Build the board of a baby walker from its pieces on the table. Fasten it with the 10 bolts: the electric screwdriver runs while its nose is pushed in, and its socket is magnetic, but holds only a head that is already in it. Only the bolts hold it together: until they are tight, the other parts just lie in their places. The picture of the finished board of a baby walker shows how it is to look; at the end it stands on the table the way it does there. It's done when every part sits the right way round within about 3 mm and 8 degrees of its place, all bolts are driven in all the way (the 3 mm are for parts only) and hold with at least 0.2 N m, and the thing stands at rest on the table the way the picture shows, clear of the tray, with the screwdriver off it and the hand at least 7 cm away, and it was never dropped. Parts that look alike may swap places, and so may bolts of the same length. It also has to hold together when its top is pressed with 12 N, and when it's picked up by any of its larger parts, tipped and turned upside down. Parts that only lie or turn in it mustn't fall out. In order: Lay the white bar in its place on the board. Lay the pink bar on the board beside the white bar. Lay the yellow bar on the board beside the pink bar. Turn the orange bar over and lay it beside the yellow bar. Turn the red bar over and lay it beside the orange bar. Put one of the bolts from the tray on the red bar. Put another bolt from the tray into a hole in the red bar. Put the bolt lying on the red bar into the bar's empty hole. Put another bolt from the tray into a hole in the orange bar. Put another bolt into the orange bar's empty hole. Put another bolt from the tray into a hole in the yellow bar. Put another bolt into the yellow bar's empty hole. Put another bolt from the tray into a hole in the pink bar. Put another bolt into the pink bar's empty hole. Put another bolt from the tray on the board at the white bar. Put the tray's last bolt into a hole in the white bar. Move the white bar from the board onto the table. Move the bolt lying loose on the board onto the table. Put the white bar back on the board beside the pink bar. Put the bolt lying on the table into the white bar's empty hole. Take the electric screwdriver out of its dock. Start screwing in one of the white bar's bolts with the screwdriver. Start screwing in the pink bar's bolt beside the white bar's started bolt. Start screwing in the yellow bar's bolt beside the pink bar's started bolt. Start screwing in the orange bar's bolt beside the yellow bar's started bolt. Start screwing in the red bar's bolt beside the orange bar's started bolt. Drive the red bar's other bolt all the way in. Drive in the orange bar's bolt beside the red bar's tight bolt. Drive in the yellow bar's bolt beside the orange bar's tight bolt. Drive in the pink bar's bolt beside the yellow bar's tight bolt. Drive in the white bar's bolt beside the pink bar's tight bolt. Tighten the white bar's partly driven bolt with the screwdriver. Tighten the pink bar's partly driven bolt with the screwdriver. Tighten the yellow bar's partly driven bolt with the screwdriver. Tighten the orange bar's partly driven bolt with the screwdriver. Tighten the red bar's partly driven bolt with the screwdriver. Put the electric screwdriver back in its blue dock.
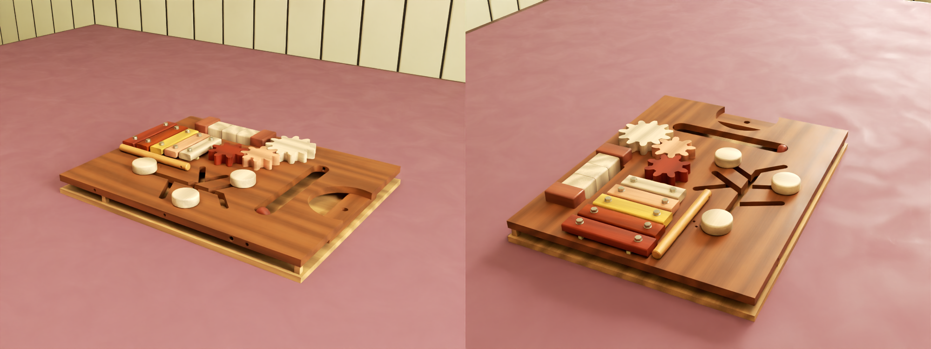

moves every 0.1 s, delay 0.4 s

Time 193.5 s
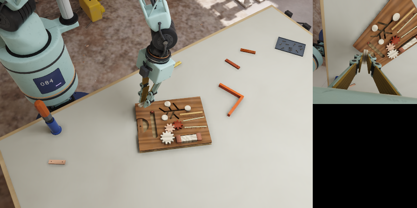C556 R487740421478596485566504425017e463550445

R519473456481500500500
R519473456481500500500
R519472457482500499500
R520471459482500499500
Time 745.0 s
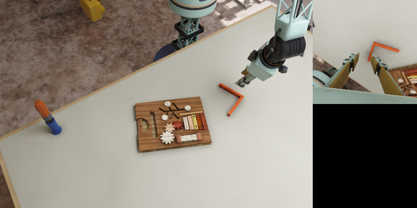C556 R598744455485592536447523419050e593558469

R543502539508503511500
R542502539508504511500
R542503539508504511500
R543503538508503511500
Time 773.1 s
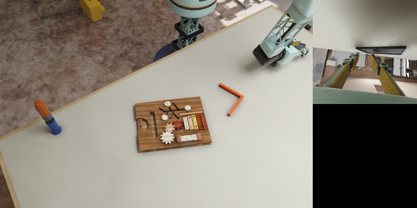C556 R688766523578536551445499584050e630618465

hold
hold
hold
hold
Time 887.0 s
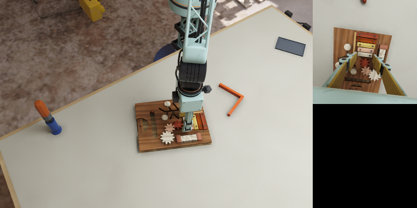C556 R529760407499600500513500401066e536570459

R500503500
hold
hold
R500500500500500500460
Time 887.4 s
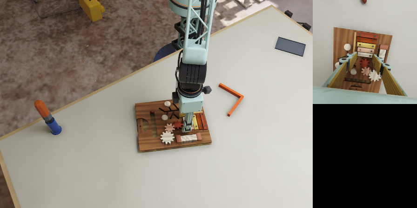C556 R529760407499600501513501401066e536571459

R500500500500500500460
R500500500500500500460
R500500500500500500490
R500500500500500500490
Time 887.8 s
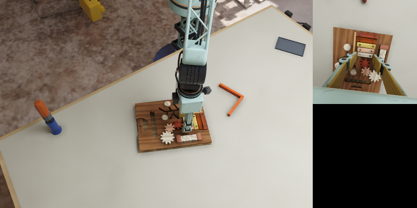C556 R529761407499600501513501401066e536572459

R500500500500500500490
hold
hold
hold
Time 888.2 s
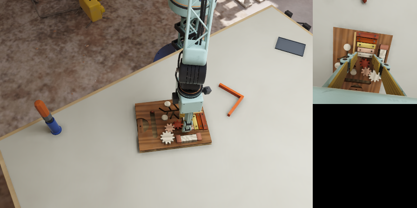C556 R529761407499600501513501401061e536572459

hold
hold
hold
hold
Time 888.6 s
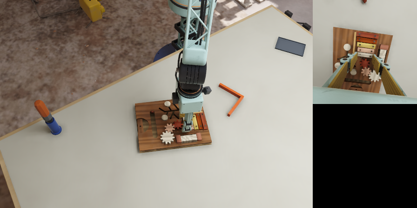C556 R529761407499600501513501401061e536572459

hold
hold
hold
hold
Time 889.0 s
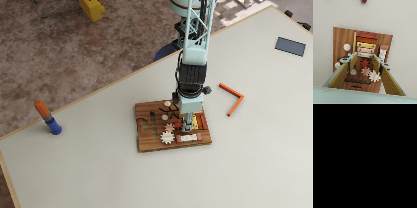C556 R529761407499600501513501401061e536572459

hold
hold
hold
hold
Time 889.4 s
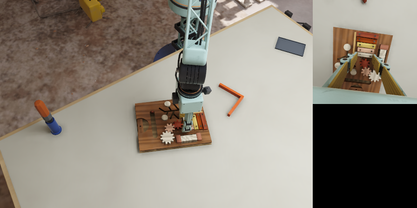C556 R529761407499600501513501401061e536572459

hold
hold
hold
hold
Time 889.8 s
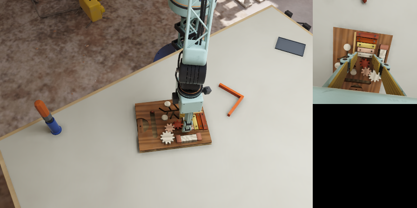C556 R529761407499600501513501401061e536572459

hold
hold
hold
hold
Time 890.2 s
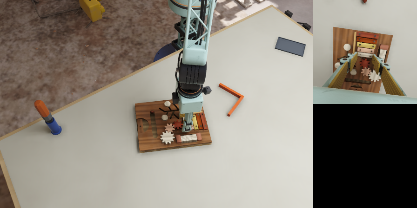C556 R529761407499600501513501401061e536572459

hold
hold
hold
hold
hold
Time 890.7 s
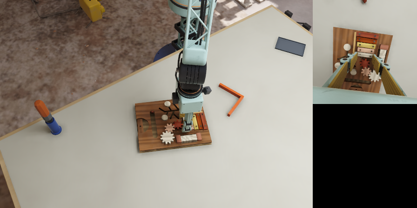C556 R529761407499600501513501401061e536572459

hold
hold
hold
hold
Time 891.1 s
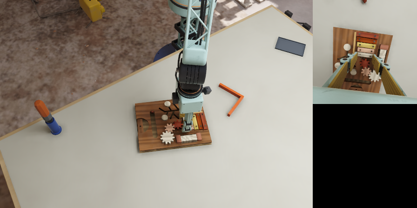C556 R529761407499600501513501401061e536572459

hold
hold
hold
hold
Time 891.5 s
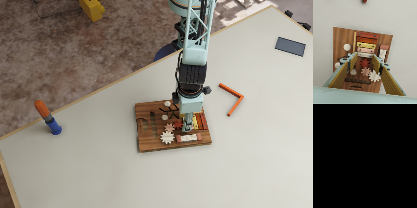C556 R529761407499600501513501401061e536572459

hold
hold
hold
hold
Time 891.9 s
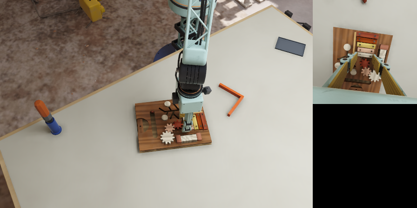C556 R529761407499600501513501401061e536572459

hold
hold
hold
hold
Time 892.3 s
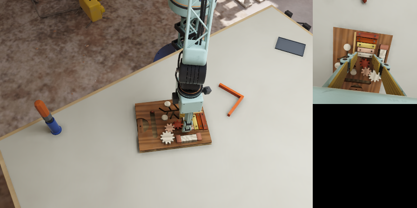C556 R529761407499600501513501401061e536572459

hold
hold
hold
hold
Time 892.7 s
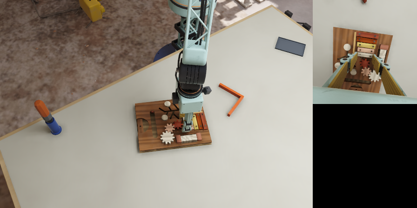C556 R529761407499600501513501401061e536572459

hold
hold
hold
hold
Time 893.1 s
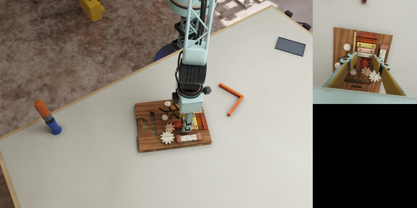C556 R529761407499600501513501401061e536572459

hold
hold
hold
R500497500
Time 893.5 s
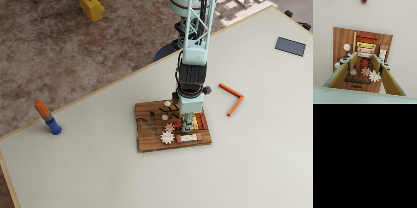C556 R529761407499600501513501401061e536572459

R500493500
R500488500
R500485498
R501485491
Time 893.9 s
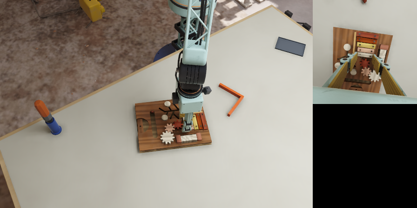C556 R529761407499600501513501401061e536572459

R502488482
R503494474
R503498471
R503501469
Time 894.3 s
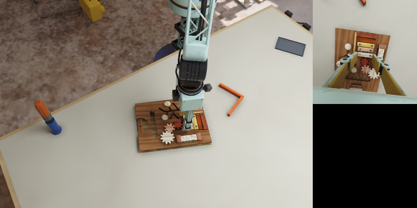C556 R529756407499600500513500401061e536568460

R503501468
R504501468
R504501468
R504500469
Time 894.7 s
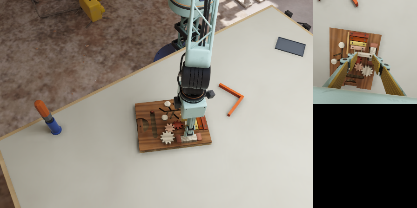C556 R530753396500600502513502401061e537570459

R504500469
R505502469
R505504470
R504513477
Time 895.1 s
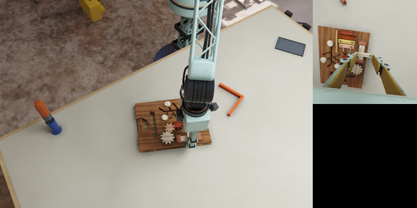C556 R532753383500600502513502401061e539578456

R502519485
R501523493
R500519498
R500515501
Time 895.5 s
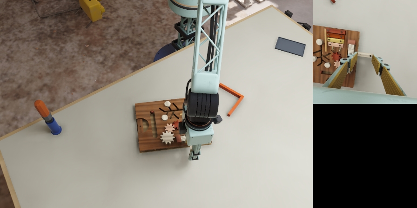C556 R533754372500600503513503401061e540587453

R500510501
R501506500
hold
hold
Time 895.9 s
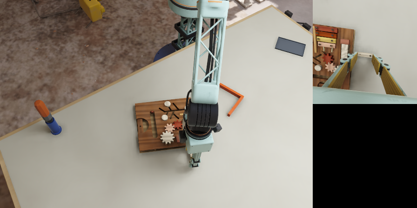C556 R534763368500600501513502401061e541596450

hold
hold
hold
hold
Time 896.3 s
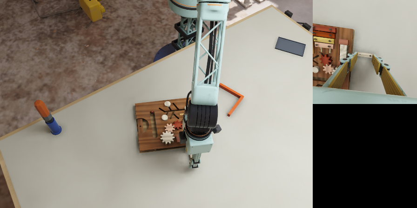C556 R534765368500600501513501401061e541598450

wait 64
R500502500
R500504500
R500505500
R500504500
R500503500
R500502500
R500502500
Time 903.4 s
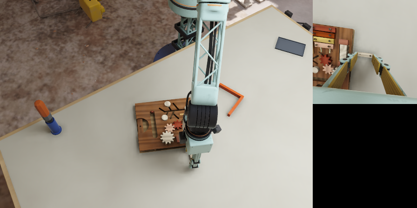C556 R534766368500600501513501401061e541598450

hold
hold
R500500500500500500514
R500500500500500500511
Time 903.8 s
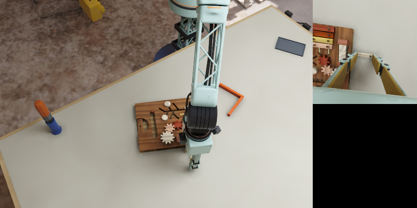C556 R534767368500600501513501401061e541599449

hold
hold
hold
hold
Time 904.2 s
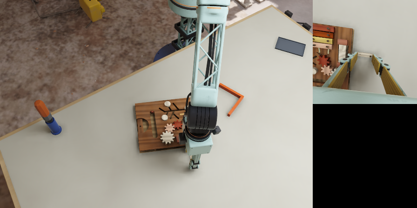C556 R534767368500600501513501401061e541600449

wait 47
R500494500
R500486500500500500460
R499479504500504500460
R498478511501510500460
R498482514501516500500
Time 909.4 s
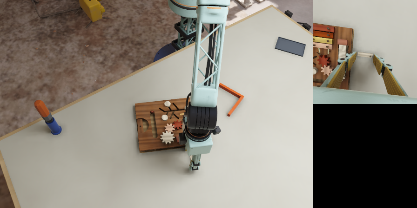C556 R534767368500600501513501401072e541600449

R498487515502518500473
R498494515503518500500
R497497515504519500500
R497497514503519500500
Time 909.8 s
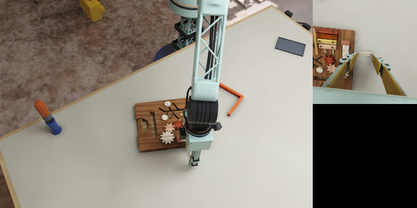C556 R534761370500600500507500400057e541592451

R497497514503519501500
R497497515503518501500
R497498515503518501500
R497499515502519501500
